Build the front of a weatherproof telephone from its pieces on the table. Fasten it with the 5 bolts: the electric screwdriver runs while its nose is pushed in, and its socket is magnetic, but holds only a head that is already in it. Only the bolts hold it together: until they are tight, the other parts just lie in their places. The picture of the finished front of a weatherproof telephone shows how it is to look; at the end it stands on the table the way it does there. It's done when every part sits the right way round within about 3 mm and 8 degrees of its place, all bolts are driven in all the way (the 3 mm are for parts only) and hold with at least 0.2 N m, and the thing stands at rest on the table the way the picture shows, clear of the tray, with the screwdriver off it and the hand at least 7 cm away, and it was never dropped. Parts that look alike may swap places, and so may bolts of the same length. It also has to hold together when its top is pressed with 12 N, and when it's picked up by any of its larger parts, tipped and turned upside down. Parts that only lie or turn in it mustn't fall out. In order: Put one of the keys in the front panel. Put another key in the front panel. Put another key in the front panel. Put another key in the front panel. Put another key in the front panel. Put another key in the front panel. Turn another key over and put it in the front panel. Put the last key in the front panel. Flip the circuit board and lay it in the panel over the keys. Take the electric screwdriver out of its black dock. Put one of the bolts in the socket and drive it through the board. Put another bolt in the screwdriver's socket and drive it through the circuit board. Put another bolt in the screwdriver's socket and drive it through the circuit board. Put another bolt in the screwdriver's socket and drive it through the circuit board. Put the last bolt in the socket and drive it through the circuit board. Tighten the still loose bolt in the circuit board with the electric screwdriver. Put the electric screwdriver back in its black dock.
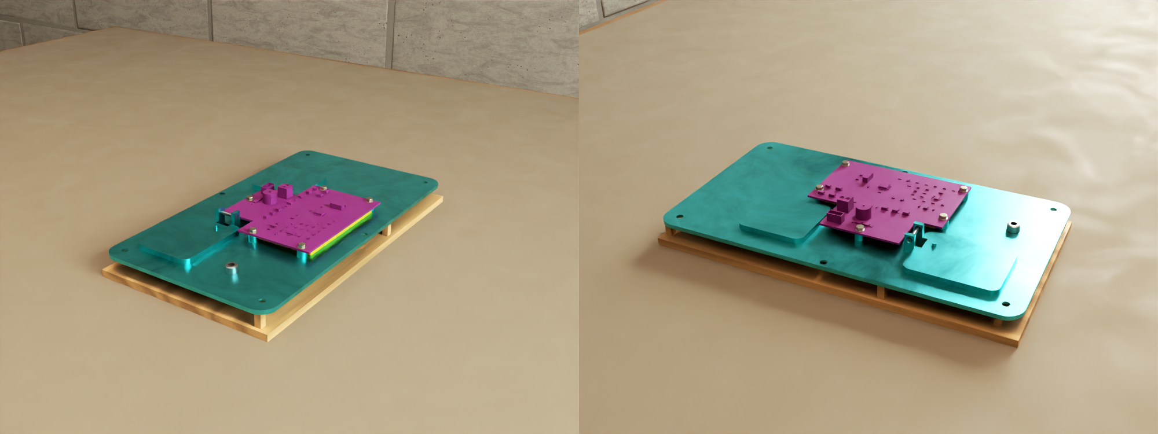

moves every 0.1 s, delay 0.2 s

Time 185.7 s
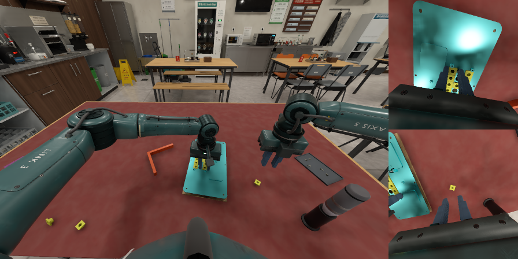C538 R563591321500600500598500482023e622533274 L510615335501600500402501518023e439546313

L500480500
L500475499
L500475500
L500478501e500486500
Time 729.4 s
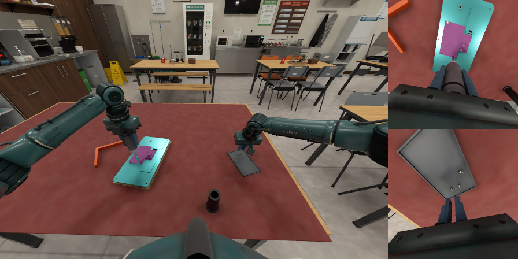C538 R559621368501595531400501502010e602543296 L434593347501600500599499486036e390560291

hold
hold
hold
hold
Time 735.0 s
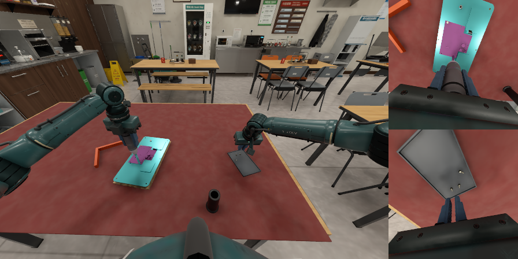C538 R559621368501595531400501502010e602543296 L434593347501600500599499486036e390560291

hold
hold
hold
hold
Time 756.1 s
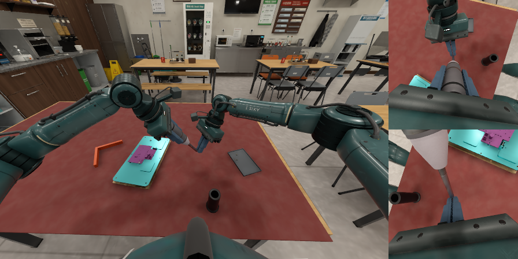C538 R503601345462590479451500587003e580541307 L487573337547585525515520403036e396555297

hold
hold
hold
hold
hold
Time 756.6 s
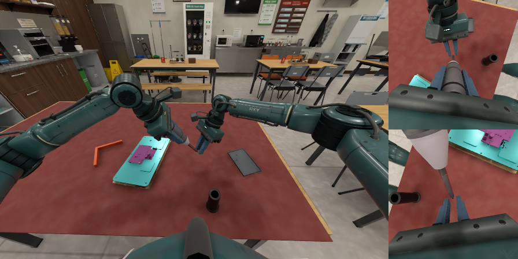C538 R503601345462590479451500587016e580541307 L487573337547585525515520403036e397555297

hold
hold
hold
hold
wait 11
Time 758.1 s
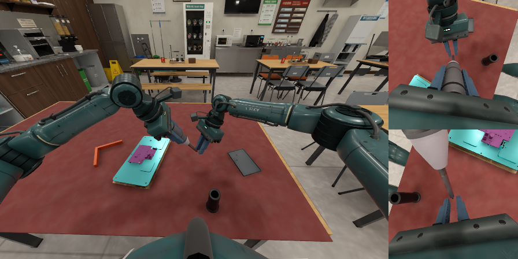C538 R503601345462590479451500587016e580541307 L487573337547585525515520403036e397555297

hold
hold
hold
hold
hold
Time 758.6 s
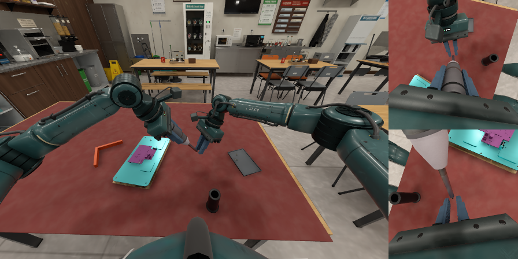C538 R503601345462590479451500587016e580541307 L487573337547585525515520403036e397555297

hold
hold
hold
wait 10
R501501500 L499498499
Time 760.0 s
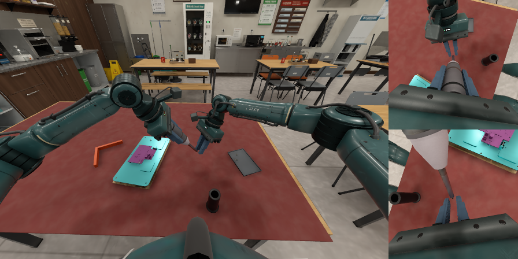C538 R503601345462590479451500587016e580541307 L487573337547585525515520403036e397555297

R501502500500500500494
R503504501 L499497499
R505506503501499500500 L499496499
R510507505503496498500 L498496499
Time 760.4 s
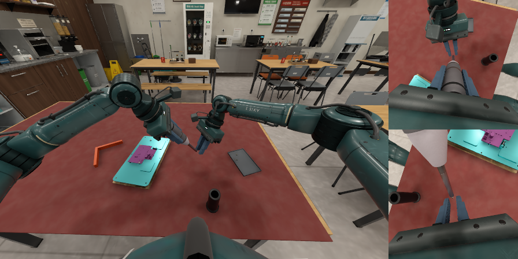C538 R504602346463590479451500587016e580542307 L486572336547585525515520403036e396555297

R517509507505493496500 L496496500500501501500
R525509509508489495500 L491496503499502502500
R532509512511485493500 L485498506499504504500
R536507514513482491500 L479502511498506508500
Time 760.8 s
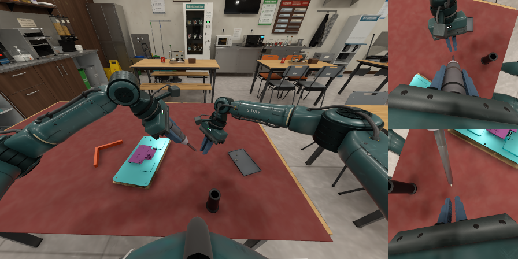C538 R512606349469593482442497581010e582542306 L484571337546586523513519403036e396554297

R539506516515480490500 L473505515497508511500
R541505518516478490500 L469506518496510513500
R541505518516478490500e516489493 L465508521496511514500
R540506519517478490500 L463509523496512515500
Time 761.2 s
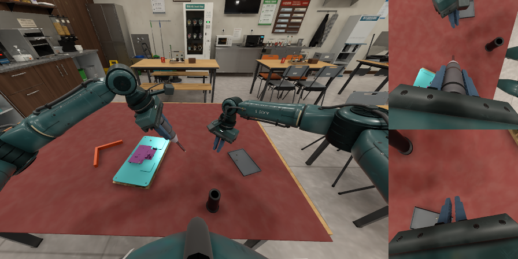C538 R529608355487599497419491558010e587539304 L473573343534593514498516401036e396551298

R539509519517478489500 L461509524496512516500
R535513517515481490500 L464509522497511515500
R530515514513483492500 L468509520497510513500
R524516510510486493500 L474509516497508511500
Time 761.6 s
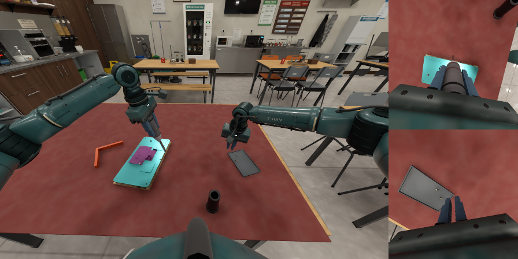C538 R544613363499599516405494530010e593539301 L458579352516599504480508402036e398548299

R517515507507490495500 L482508512498506508500
R510512504505494497500 L488506507500504505500
R504507502 L494504503500502502500
R501504500 L498502501
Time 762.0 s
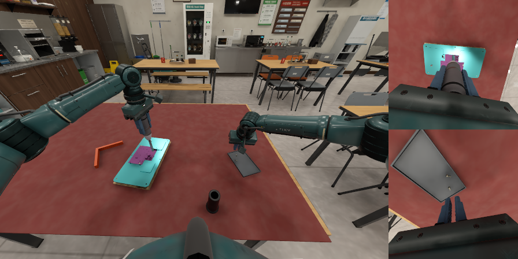C538 R554621367504595531400501510010e599541298 L447583359501600500467500405036e401546302

hold
R500500500
hold
hold
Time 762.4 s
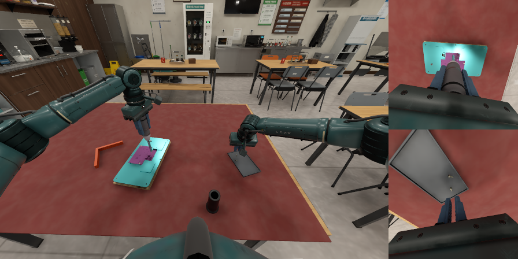C538 R554622367504595531400501510010e599542298 L447584359501600499467500406036e401547302

hold
hold
hold
hold
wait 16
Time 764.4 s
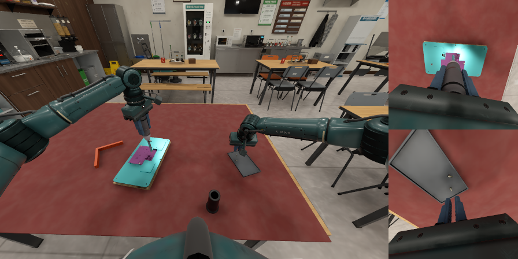C538 R554622367504595531400501510010e599542298 L447584359501600499467500406036e401547302

hold
hold
hold
hold
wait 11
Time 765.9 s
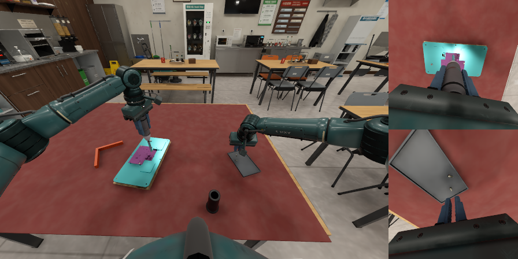C538 R554622367504595531400501510010e599542298 L447584359501600499467500406036e401547302

hold
hold
hold
hold
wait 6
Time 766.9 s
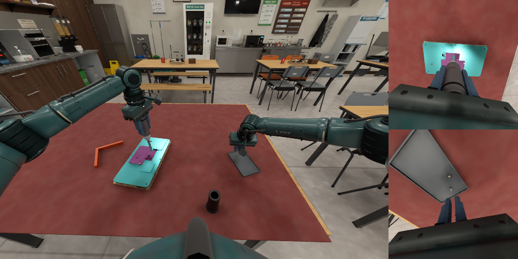C538 R554622367504595531400501510010e599542298 L447584359501600499467500406036e401547302

hold
hold
hold
hold
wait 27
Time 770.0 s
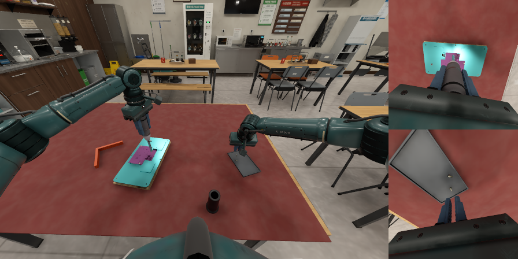C538 R554622367504595531400501510010e599542298 L447584359501600499467500406036e401547302

hold
hold
hold
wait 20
L500499500
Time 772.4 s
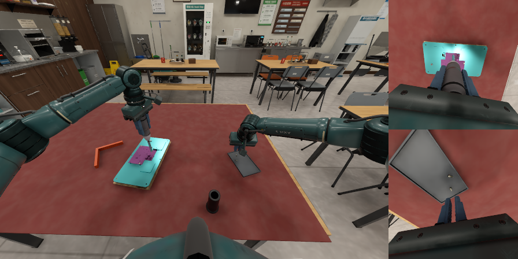C538 R554622367504595531400501510010e599542298 L447584359501600499467500406036e401547302

L500500500
L500503500
L500506501
L500507501500500501500
L500508500
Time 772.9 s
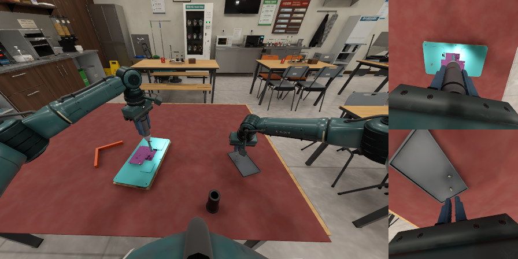C538 R554622367504595531400501510010e599542298 L447585359501600499467500406036e401547302

L500507500
L500504501
L500501501
hold
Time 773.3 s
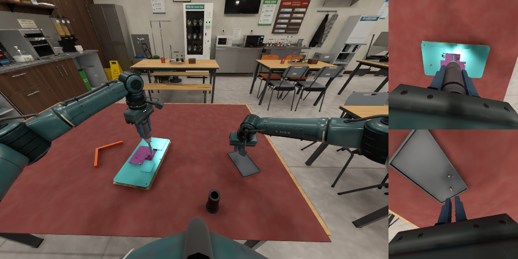C538 R554622367504595531400501510010e599542298 L447589360500600499467499406036e401549302

hold
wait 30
L500499499
L501499499
hold
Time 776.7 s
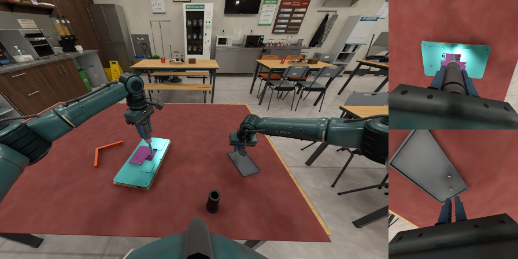C538 R554622367504595531400501510010e599542298 L447589360500600499467499406036e401549302

hold
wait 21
L500502499
L500505499
L500506500
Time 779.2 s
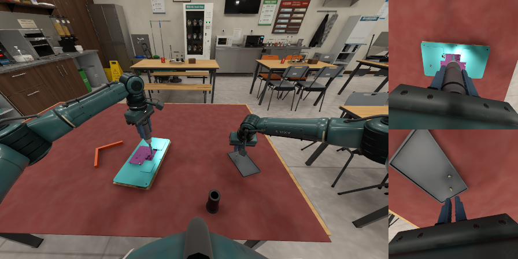C538 R554622367504595531400501510010e599542298 L447590360500600499467500406036e401549302

L500505500
L500505500
L500507500
hold
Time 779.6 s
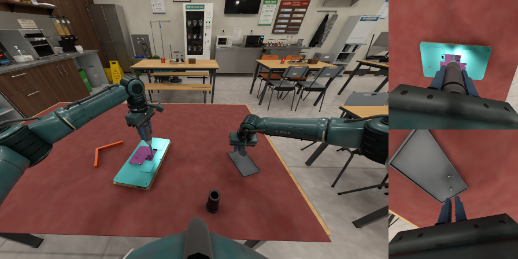C538 R554621367504595531400501510010e599542298 L447592360500600500467500406036e401550302

hold
L500505500
hold
hold
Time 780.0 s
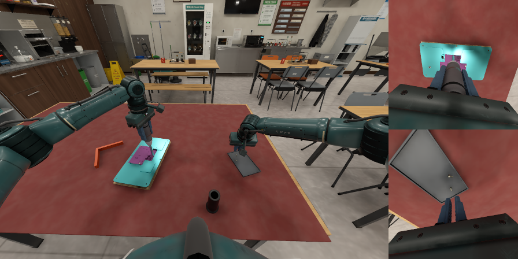C538 R554621367504595531400501510010e599542298 L447593360500600500467500406036e401550302

L499505500
hold
hold
Le504516499
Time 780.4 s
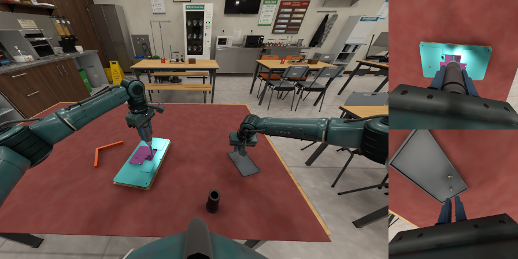C538 R554621367504595531400501510010e599542298 L447593360500600500467500406036e401551302

L500505500
L500506500
hold
hold
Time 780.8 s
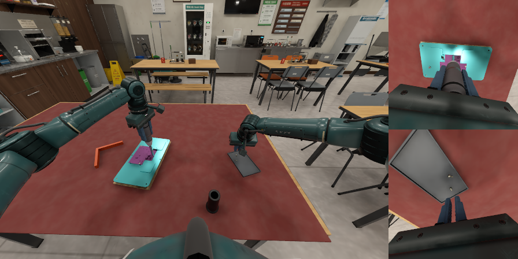C538 R554621367504595531400501510010e599542298 L447593360500600500467500406036e402554302

L499506500
hold
hold
hold
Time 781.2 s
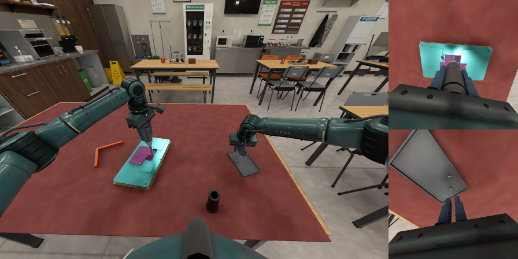C538 R554622367504595531400501510010e599542298 L447593360500600500467500406036e402554302

L500506500
hold
hold
L499506500
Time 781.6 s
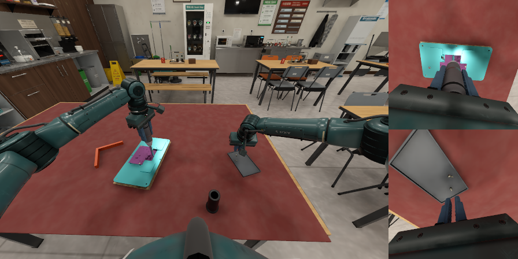C538 R554621367504595531400501510010e599542298 L447593360500600500467500406036e402555302

hold
hold
L500506500
hold
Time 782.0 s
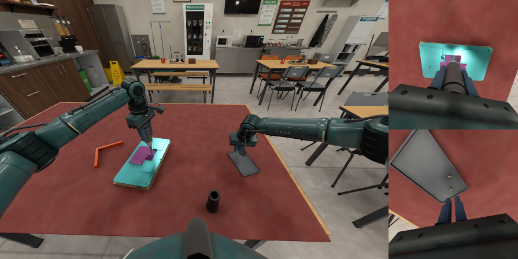C538 R554621367504595531400501510010e599542298 L447594360500600500467500406036e402555302

L499507500
hold
L499506500
hold
